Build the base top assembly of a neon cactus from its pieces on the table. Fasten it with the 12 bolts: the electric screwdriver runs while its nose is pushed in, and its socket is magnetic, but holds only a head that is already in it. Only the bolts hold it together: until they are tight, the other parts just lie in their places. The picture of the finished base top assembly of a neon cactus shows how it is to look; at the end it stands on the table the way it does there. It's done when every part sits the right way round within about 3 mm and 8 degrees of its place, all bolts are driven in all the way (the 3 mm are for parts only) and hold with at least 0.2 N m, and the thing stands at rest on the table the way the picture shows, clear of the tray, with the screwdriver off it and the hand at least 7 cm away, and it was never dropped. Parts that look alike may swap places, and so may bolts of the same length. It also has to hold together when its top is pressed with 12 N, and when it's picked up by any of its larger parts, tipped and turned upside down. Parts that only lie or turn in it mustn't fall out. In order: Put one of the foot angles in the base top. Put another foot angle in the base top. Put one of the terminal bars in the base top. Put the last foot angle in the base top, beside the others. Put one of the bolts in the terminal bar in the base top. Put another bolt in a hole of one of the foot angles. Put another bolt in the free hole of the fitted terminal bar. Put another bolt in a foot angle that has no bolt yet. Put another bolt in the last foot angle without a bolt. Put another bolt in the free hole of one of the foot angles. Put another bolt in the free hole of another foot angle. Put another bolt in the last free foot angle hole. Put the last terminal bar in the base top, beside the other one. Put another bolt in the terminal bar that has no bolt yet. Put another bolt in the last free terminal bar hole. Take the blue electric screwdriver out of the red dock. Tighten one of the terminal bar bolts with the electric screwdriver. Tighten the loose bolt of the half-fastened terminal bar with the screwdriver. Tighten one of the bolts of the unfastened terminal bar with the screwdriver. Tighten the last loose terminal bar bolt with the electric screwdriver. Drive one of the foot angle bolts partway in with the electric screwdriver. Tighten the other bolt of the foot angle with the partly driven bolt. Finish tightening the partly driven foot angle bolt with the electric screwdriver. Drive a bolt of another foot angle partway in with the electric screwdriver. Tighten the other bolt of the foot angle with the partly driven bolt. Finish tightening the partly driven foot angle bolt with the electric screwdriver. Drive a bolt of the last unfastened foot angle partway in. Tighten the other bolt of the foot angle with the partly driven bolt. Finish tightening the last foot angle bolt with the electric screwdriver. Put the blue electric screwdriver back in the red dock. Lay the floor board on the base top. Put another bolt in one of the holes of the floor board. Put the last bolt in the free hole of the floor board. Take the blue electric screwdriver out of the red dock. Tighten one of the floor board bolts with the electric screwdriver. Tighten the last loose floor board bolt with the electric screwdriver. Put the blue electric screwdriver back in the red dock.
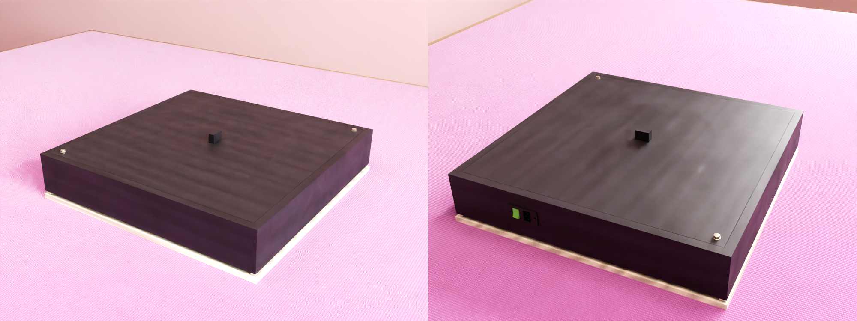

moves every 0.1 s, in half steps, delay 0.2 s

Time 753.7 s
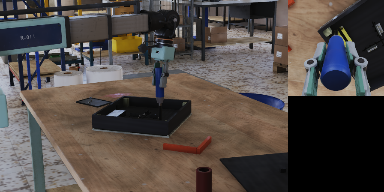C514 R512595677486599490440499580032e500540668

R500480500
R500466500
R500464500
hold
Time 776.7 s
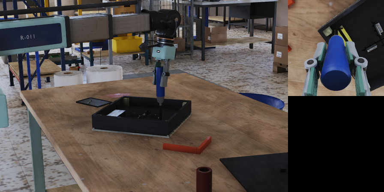C514 R513595677485598490439499580032e501540669

R502508501
hold
hold
hold
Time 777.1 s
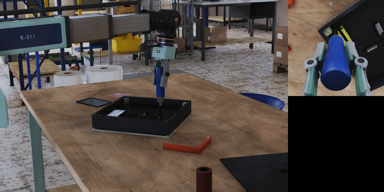C514 R513595677485598490439499580032e501540669

hold
hold
hold
hold
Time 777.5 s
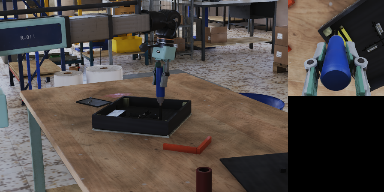C514 R513595677485598490439499580032e501540669

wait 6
R502504501
R502500501
R503496499
R503492499
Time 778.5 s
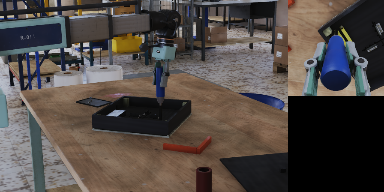C514 R513595677485598490439499580032e501540669

R503482499
R502470501
R497464501
hold
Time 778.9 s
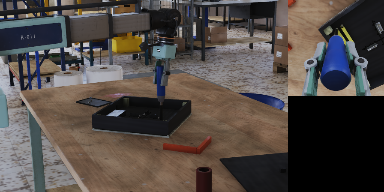C514 R513594677486599490440499580032e501539668

R500486500
hold
hold
hold
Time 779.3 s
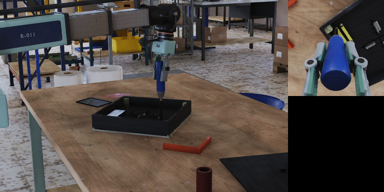C514 R513590677487599490439500580032e500535668

hold
hold
R500496500
R500492500
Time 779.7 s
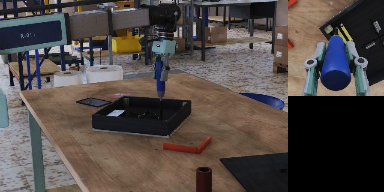C514 R513590677487599490439500580032e500535668

R503490502
R508490507
R511494509
R508500509
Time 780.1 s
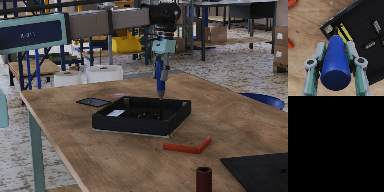C514 R513589677487599490439500580032e501534669

R506504506
R502506504
hold
hold
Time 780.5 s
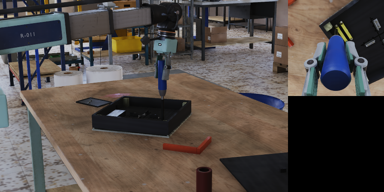C514 R514589678486599490439500580032e502534670

hold
hold
hold
hold
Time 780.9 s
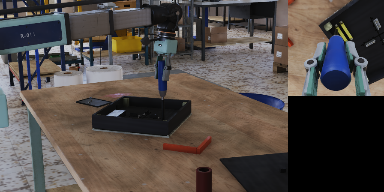C514 R515590678487599490439500580032e502535670

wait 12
R498502499
R497506498
R493508496
R491510495
R491510492
R492510493
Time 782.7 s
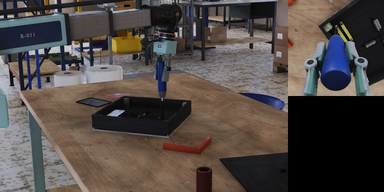C514 R514591678487599490439500580032e502536670

R492510493
R493510496
R495508497
R498506499
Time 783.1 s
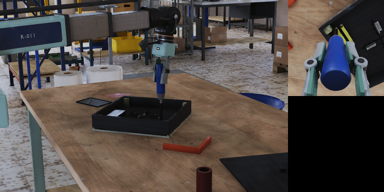C514 R513593677487599490439500580032e500537669

R500504500
R500502500
hold
hold
